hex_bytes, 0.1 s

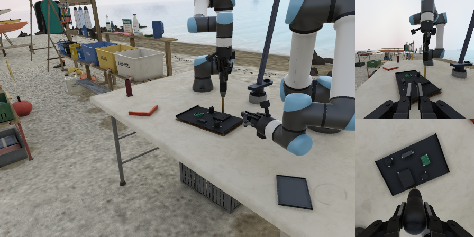R 209 364 1287, -1 100 -1, -39 0 92, 36. L 261 449 985, -39 0 92, 92 0 39, 11. Camera 590, -2 41 91, 100 6 0

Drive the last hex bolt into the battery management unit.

8007FE805800800800C21800800800800800800DF0
